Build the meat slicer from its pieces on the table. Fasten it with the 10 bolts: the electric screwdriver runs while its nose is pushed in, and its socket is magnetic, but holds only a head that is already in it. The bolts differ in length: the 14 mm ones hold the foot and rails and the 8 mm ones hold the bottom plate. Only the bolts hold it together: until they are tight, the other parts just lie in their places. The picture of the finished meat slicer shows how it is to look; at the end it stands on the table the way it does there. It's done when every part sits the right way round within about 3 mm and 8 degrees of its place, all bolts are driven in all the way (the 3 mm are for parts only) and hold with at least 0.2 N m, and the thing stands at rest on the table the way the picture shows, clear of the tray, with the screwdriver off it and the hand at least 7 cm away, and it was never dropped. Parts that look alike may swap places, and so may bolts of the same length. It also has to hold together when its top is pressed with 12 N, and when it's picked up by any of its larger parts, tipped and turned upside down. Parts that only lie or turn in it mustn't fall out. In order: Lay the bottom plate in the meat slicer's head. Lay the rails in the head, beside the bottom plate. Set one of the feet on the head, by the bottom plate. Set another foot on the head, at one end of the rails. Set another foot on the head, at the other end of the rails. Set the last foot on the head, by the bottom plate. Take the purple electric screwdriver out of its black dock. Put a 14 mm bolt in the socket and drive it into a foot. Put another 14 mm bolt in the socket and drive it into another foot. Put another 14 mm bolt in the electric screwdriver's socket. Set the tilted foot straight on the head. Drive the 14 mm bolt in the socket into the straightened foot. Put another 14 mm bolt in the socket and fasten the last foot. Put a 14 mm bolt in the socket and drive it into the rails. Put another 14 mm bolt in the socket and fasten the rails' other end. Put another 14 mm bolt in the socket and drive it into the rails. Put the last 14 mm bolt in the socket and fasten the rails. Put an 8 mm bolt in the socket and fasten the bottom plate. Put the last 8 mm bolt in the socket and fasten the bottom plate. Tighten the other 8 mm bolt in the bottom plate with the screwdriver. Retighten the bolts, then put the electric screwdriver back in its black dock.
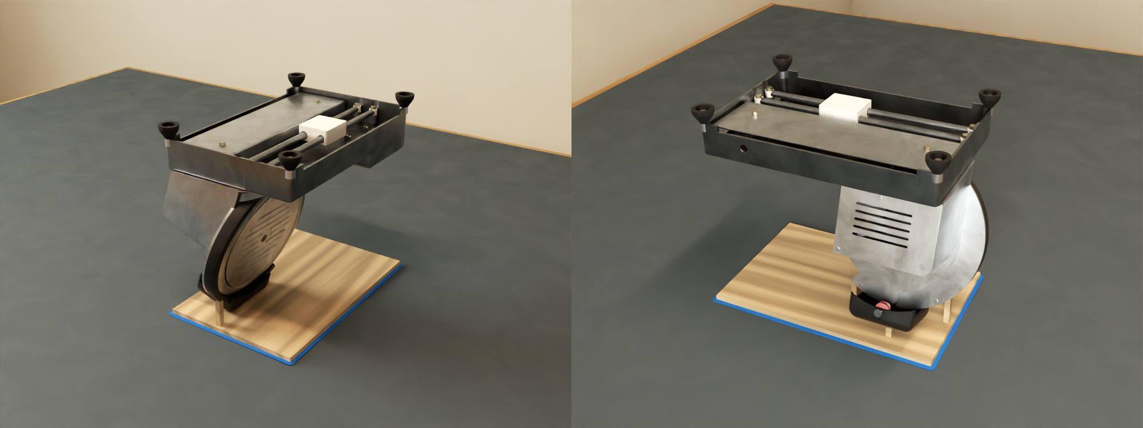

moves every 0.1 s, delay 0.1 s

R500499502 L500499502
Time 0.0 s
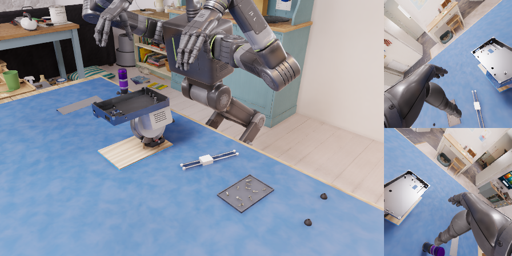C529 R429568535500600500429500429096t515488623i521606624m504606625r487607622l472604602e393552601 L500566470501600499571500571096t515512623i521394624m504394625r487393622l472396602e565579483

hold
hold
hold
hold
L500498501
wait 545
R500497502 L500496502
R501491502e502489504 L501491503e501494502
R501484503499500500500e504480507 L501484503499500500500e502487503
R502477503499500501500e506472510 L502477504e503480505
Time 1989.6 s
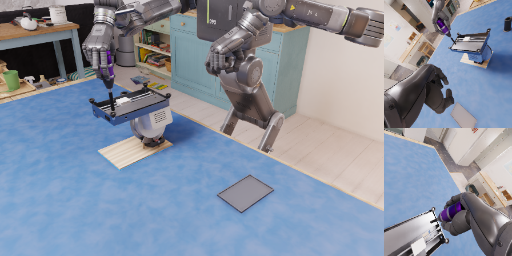C529 R435577473502600499483499401028t514528624i524571625m506570625r490543556l478541551e436558570 L520575463500600499598500517003t518467606i518440608m507457574r490460566l478461559e619544474

hold
hold
Rt505533487
Ri498486497
hold
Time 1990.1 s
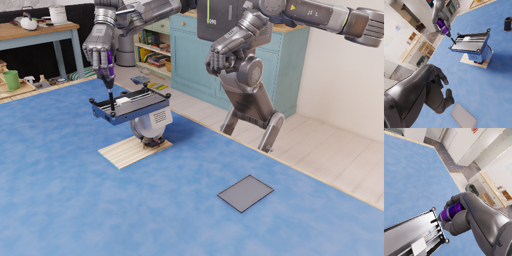C529 R435577473502600499483499401028t514528624i524571625m506570625r490543556l478541551e436558570 L520575463500600499598500517003t518467606i518440608m507457574r490460566l478461559e619544474

R500499501
Ri497485496
hold
R500498502
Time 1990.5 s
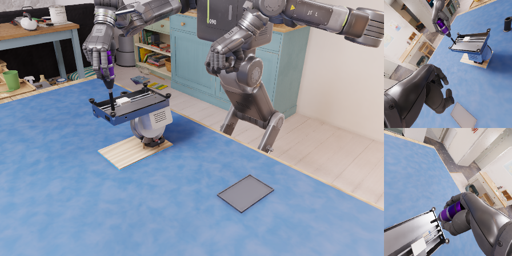C529 R435577473502600499483499401028t515528624i524571625m506570625r490543556l478541551e436558570 L520575463500600499598500517003t518467606i518440608m507457574r490460566l478461559e619544474

Ri498485496
Rt503533486
hold
hold
hold
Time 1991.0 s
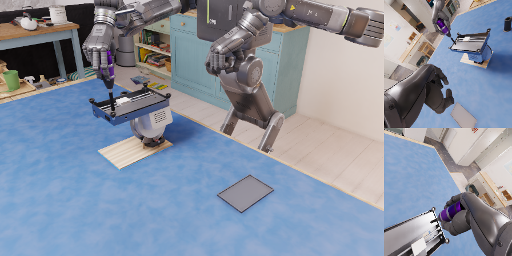C529 R435577473502600499483499401028t515528624i524571625m506570625r490543556l478541551e436558570 L520575463500600499598500517003t518467606i518440608m507457574r490460566l478461559e619544474

Re513515492
hold
hold
hold
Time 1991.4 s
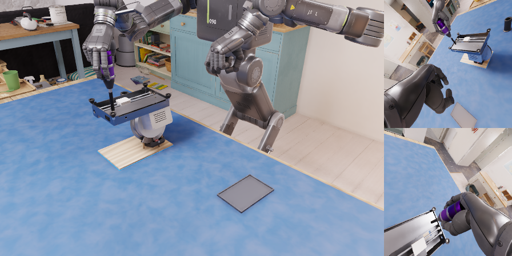C529 R435577473502600499483499401028t515528624i524571625m506570625r490543556l478541551e439562568 L520575463500600499598500517003t518467606i518440608m507457574r490460566l478461559e619544474

R500498501
R499498500
R499499499500499500500
R500499500500492500500
R501498502500485500500
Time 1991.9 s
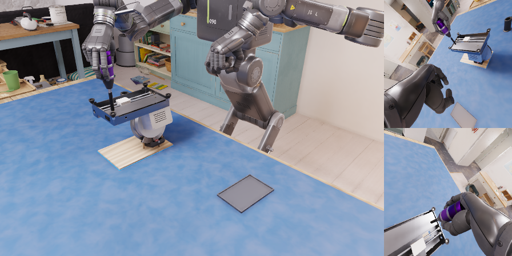C529 R435577472502600499484500401028t515528624i524571625m506570625r490543556l478541551e439561568 L520575463500600499598500517003t518467606i518440608m507457574r490460566l478461559e619544474

R501498503500481500500
R499498503499480500500
R499499503499479500500
R498499502500479500500
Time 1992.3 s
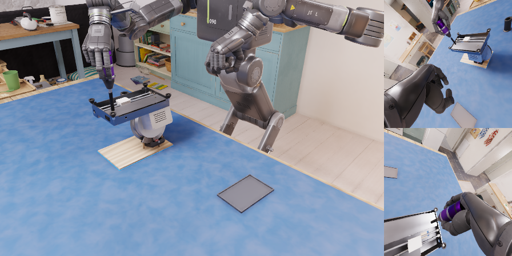C529 R435577472502600500507500400028t515528624i524571625m506570625r490543556l478541551e439560567 L520575462500600499598500517003t518467606i518440608m507457574r490460566l478461559e619544474

R498498501500480500500
R498498500500484500500
R500499500500497500500
R501499500500511500500t503533487
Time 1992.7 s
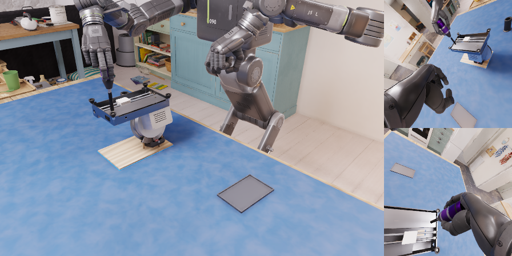C529 R434577472502600500533499406028t515528624i524571625m506570625r490543556l478541551e440556564 L520575463500600499598500517003t518467606i518440608m507457574r490460566l478461559e619544474

R502498502500519500500
R502498502499521500500
R502498502499520500500
R501499503500520500500
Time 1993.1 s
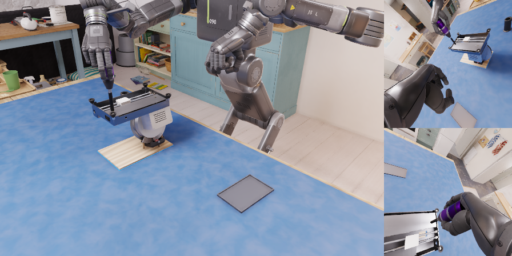C529 R435577472502600500514499401028t514528624i524571625m506570625r490543556l478541551e439559566 L520575463500600499598500517003t518467606i518440608m507457574r490460566l478461559e619544474

R501499504500520500500
R500498504500520500500
R499499503500520500500
R498499501500520500500
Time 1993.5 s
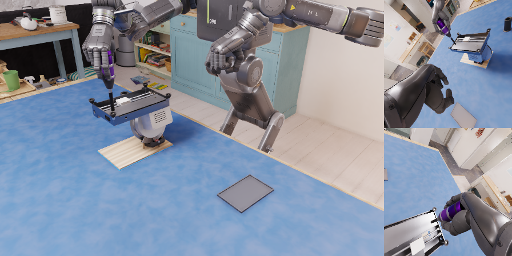C529 R435577473502600499486499401028t514528624i524571625m506570625r490543556l478541551e439562568 L520575463500600499598500517003t518467606i518440608m507457574r490460566l478461559e619544474

R499499500500520500500
R500499500500520500500
R501498500500520500500
R502499500500520500500
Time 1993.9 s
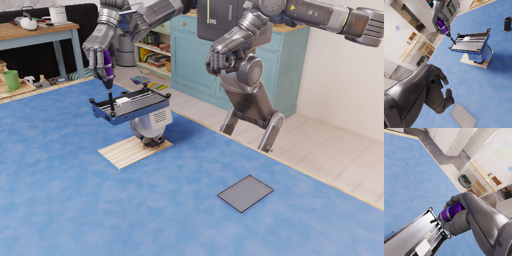C529 R435577473502600499459499409028t514528624i524571625m506570625r490543556l478541551e440563567 L520575463500600499598500517003t518467606i518440608m507457574r490460566l478461559e619544474

R502499501500520501500
R502498502500516501500
R501498503500503500500
R501499503500489500500
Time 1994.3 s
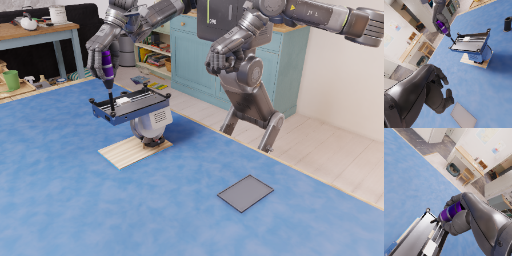C529 R435577472501600499437499422028t514528624i524571625m506571625r490543556l478541551e443562564 L520575463500600499598500517003t518467606i518440608m507457574r490460566l478461559e619544474

R499499503500482500500
R498499503500480500500
R498499502500480500500
R499498501500481500500
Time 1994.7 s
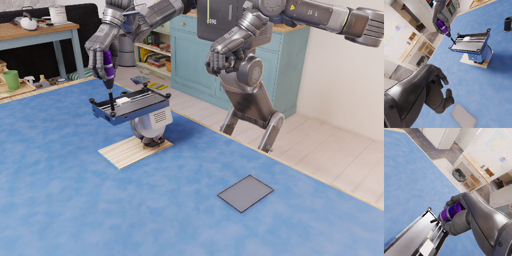C529 R435577473501600499453499412028t514528624i524571625m506570625r490543556l478541551e441563566 L520575463500600499598500517003t518467606i518440608m507457574r490460566l478461559e619544474

R499498501500488500500
hold
hold
hold
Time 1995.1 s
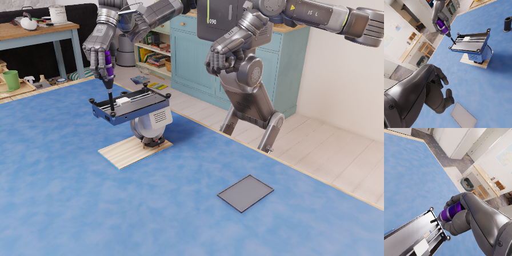C529 R435577472501600499470500405028t514528624i524571625m506570625r490543556l478541551e440563567 L520575462500600499598500517003t518467606i518440608m507457574r490460566l478461559e619544474

Re520518488
hold
hold
hold
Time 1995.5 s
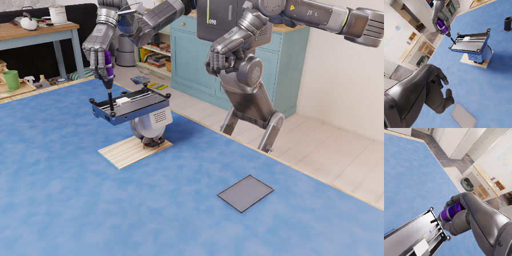C529 R435577472502600499469499405028t514528624i524571625m506570625r490543556l478541551e445567564 L520575463500600499598500517003t518467606i518440608m507457574r490460566l478461559e619544474

R500499502500499500500
R501499501500492500500
R502499501500485500500
R501499501500481500500
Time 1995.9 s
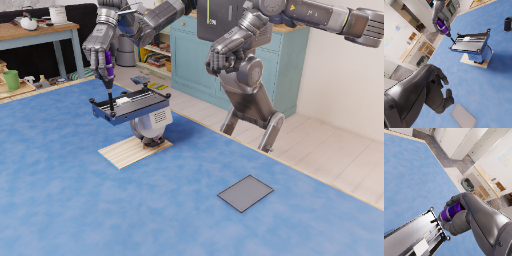C529 R435577472501600499473499404028t514528624i524571625m506570625r490543556l478541551e445567564 L520575463500600499598500517003t518467606i518440608m507457574r490460566l478461559e619544474

R500499503500480500500
R499499503500480499500
R498499503500480499500
R498498502500480500500
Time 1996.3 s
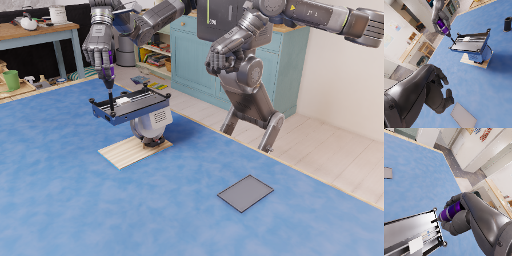C529 R435577473502600500500500400028t514528624i524571625m506570625r490543556l478541551e443565565 L520575463500600499598500517003t518467606i518440608m507457574r490460566l478461559e619544474

R498498501500480500500
R499498500500480500500
R500498499499483500500
R501498499499495500500
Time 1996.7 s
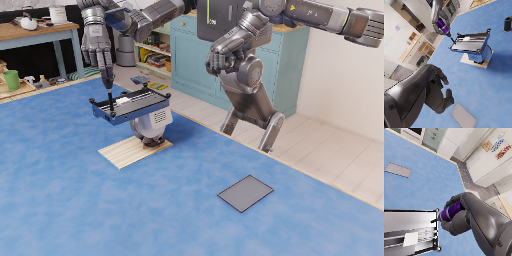C529 R434577472502600500527500404028t514528624i524571625m506570625r490543556l478541551e443560563 L520575463500600499598500517003t518467606i518440608m507457574r490460566l478461559e619544474

R502498501500510500500
R503498502500518500500
R503498503500520500500
R501498504500520500500
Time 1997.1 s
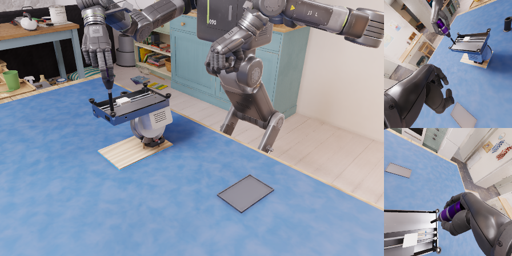C529 R435577472502600500522499402028t514528624i524571625m506570625r490543556l478541551e444561563 L520575462500600499598500517003t518467606i518440608m507457574r490460566l478461559e619544474

R500499504500521500500
R499499504500520500500
R499499503500520500500
R498499502500520500500
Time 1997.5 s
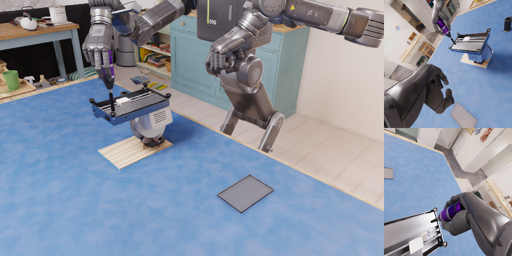C529 R435577473502600499494499400028t514528624i524571625m506570625r490543556l478541551e444566565 L520575463500600499598500517003t518467606i518440608m507457574r490460566l478461559e619544474

R498499500500520500500
R500499499500520500500
R501499499500520501500t504533486
R502498500500520501500
